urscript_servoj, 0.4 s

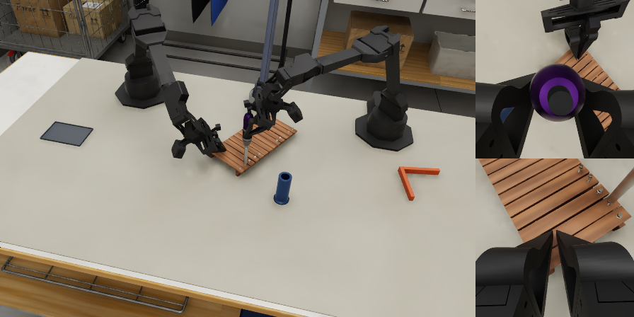R joints 39 30 94 48 59 -108, 344 -74 35, -32 56 -77, 87 50 0, 4. L joints 51 25 70 12 61 -28, 385 10 164, 11 -42 -90, -97 -26 0, 30. Camera 1261 138 887, -72 -12 -69, -21 98 4
servoj([0.6796, 0.5190, 1.6463, 0.8313, 1.0349, -1.8820]) # right
rq_move(239) # right
servoj([0.8928, 0.4413, 1.2189, 0.2016, 1.0725, -0.4806]) # left
rq_move(140) # left

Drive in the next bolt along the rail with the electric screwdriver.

servoj([0.8934, 0.4454, 1.2160, 0.1943, 1.0734, -0.4725]) # left
rq_move(158) # left
